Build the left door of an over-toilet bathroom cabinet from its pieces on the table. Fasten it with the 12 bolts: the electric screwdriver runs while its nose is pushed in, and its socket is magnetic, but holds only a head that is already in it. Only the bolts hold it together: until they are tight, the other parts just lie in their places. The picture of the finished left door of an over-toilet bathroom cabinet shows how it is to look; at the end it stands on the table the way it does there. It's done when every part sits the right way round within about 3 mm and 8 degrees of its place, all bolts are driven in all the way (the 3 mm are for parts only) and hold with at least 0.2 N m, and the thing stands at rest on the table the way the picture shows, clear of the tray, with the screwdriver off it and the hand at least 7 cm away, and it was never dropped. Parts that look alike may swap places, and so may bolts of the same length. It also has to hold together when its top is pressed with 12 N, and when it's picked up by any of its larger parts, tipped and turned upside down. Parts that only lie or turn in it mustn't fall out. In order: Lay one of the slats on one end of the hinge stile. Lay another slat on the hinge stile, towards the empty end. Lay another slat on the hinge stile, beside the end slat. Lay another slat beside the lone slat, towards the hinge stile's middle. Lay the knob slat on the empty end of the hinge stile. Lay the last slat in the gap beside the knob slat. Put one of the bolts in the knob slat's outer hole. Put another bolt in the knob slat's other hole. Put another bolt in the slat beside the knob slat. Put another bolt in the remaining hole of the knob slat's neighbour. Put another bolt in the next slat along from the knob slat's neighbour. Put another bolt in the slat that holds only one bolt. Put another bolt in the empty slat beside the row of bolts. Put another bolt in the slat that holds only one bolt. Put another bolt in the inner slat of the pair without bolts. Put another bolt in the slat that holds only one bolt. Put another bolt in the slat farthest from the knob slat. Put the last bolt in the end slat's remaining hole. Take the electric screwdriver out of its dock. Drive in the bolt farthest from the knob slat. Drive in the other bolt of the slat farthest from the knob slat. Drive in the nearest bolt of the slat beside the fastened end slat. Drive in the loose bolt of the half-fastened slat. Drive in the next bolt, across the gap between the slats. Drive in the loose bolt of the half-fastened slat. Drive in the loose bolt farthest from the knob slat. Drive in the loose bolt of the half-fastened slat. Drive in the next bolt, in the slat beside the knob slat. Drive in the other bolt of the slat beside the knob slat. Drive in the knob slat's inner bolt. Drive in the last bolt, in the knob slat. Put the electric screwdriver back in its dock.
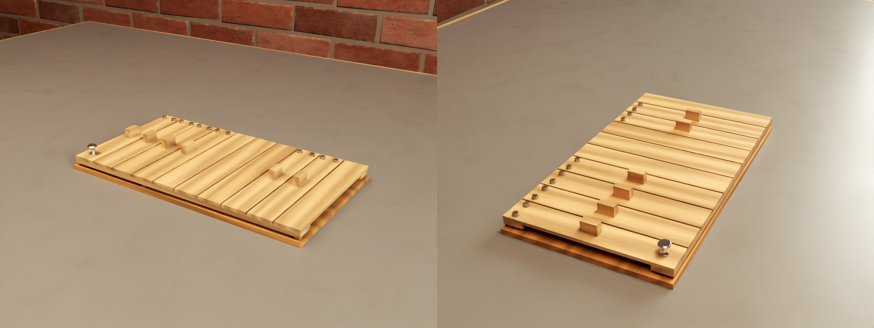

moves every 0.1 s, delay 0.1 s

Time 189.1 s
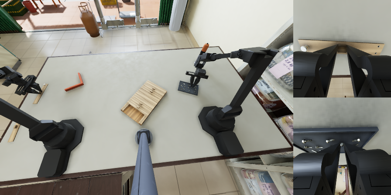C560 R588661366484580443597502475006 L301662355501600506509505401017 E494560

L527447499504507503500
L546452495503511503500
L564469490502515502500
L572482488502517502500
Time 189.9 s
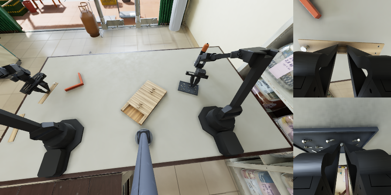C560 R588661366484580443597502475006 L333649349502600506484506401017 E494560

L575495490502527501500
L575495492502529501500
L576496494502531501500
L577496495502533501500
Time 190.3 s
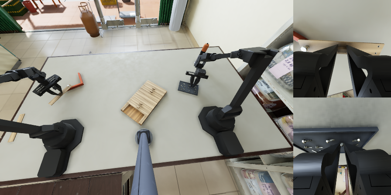C560 R588661366484580443597502475006 L356649345504600505457506410017 E494560

L577496496502535500500
L576496494502536500500
L576496491502536500500
L575496486502535500500
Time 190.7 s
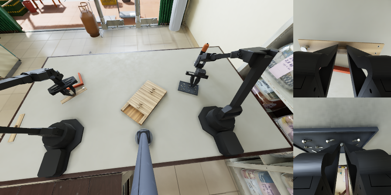C560 R588661366484580443597502475006 L380649343505600503427506432017 E494560

L574496481502536500500
L573496477503536499500
L572495474503536499500
L571495472502535499500
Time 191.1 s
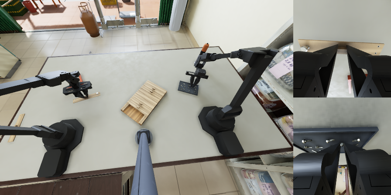C560 R588661366484580443597502475006 L403649337506600501407506464017 E494560

L571495470502535499500
L571495471501534499500
L572495472501532499500
L573494474501530498500
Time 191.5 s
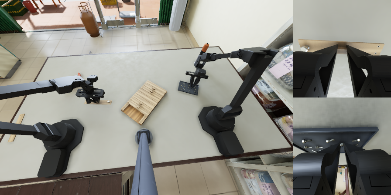C560 R588661366484580443597502475006 L425649327506600499400506500017 E494560

L574494476501528498500
L575493478502525498500
L576493479501523498500
L576493480501521498500
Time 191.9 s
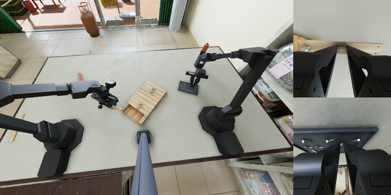C560 R588661366484580443597502475006 L446649318506600497405506529017 E494560

L576494481501519498500
L572496482501517497500
L565500483501515497500
L553504485501512497500
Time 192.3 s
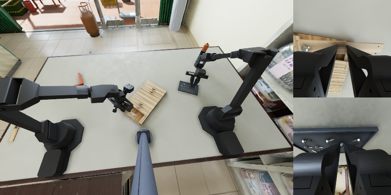C560 R588661366484580443597502475006 L468649312506600496412507547017 E494560

L536507490
L521508493501504498500
L511506496
L506504497501502499500
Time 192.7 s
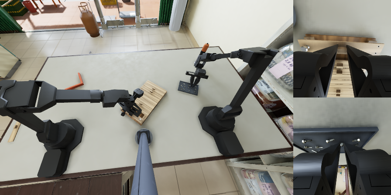C560 R588661366484580443597502475006 L477654309505600496416507554017 E494560

L504500498
hold
hold
hold
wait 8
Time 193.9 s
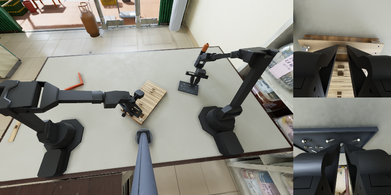C560 R588661366484580443597502475006 L478655308505600496416506555017 E494560

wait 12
L502497500500501499500
L502498500500500499500
L502499500
L502500501
L502500501
L501500501
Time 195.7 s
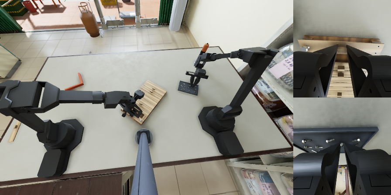C560 R588661366484580443597502475006 L478656308505600496417506555017 E494560

L501500501
L501500501
L501500500
L500500500
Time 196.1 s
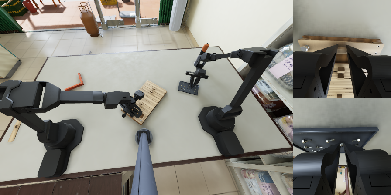C560 R588661366484580443597502475006 L478657308505600496416506555017 E494560

L500500500500500500500
hold
hold
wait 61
L500499500500500500517
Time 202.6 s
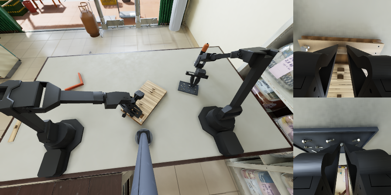C560 R588661366484580443597502475006 L477657309505600496416506554017 E494560

hold
hold
hold
hold
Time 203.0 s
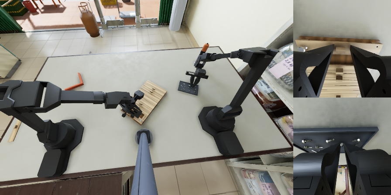C560 R588661366484580443597502475006 L477658309504600496416505554033 E494560

L503497498
L504495498500501498500
L507487500501501496500
L509479501501501495500
L509473501
L509468500501501494500
L509463501
L503464501501498495500
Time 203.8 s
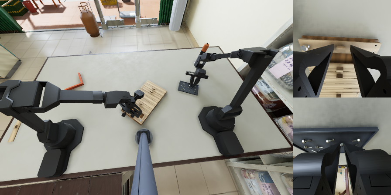C560 R588661366484580443597502475006 L477655309504600495416506554034 E494560

L489471504501491496500
L471480507500481497500
L451489512500470498500
L438493516499462499500
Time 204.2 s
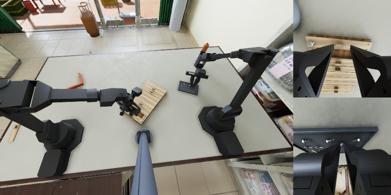C560 R588661366484580443597502475006 L474649309506600496413507549034 E494560

L432494518499458499500
L431495518499456499500
L430496519500454499500
L430496520500451499500
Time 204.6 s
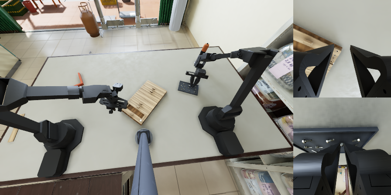C560 R588661366484580443597502475006 L454650313505600496400506507034 E494560

L430496523500448499500
L431497527500445499500
L433497533500442499500
L435497538500440499500
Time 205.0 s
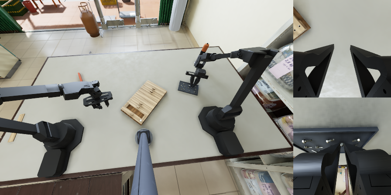C560 R588661366484580443597502475006 L432650320506600498412504453034 E494560

L436496541500439499500
L436496541500438499500
L434496540500438499500
L432496536500438499500
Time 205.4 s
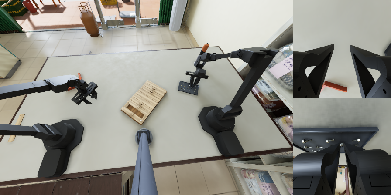C560 R588661366484580443597502475006 L411650332506600500460503408034 E494560

L429496531500438499500
L428496524500438499500
L426495517501438499500
L425495510501437499500
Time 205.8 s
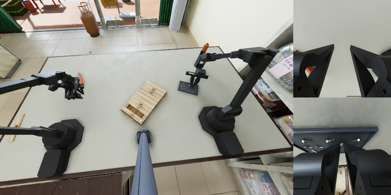C560 R588661366484580443597502475006 L390650341505600502528501404034 E494560

L424496503501437499500
L423496497501437499500
L423496490501438499500
L424496484501438499500
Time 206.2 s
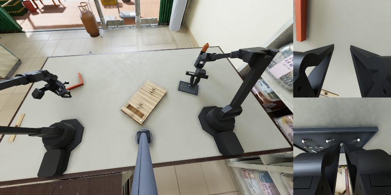C560 R588661366484580443597502475006 L366650341504600504583499445034 E494560

L426495478501438500500
L429495471501437500500
L432495464501437500500
L435495457501437500500
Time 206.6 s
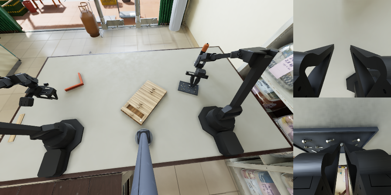C560 R588661366484580443597502475006 L344650334502600505599498510034 E494560

L437495453501438500500
L438495451501439500500
L437495452502440500500
L436495452502442500500
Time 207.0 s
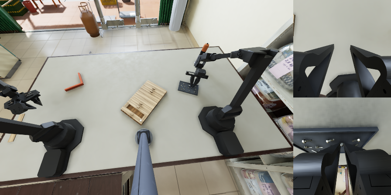C560 R588661366484580443597502475006 L325650320500600505570496572034 E494560

L436495454502444500500
L438495455501447501500
L443495460501454501500
L451496465501462501500
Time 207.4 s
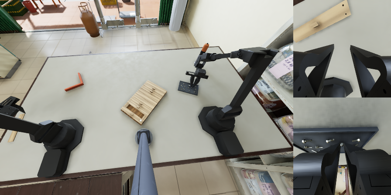C560 R588661366484580443597502475006 L307650305498600505514495599034 E494560

L464497473501473501500
L475497481501482502500
L483497488501490502500
L487496493501494502500
